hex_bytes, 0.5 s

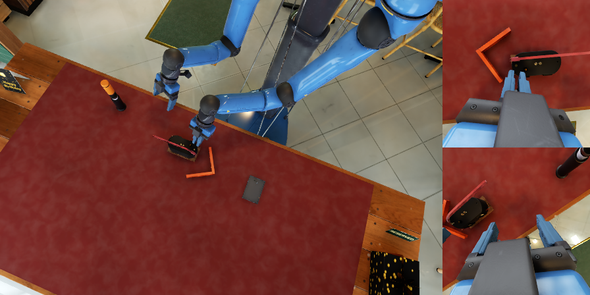R -180 976 525, -28 93 -24, -67 0 75, 84. L -31 1024 356, -22 93 -31, -81 1 59, 11. Base. Camera 1154, 7 95 31, 100 -7 0

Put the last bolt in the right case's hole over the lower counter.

8008008008008008001B18188036F3800800800AE4800800800
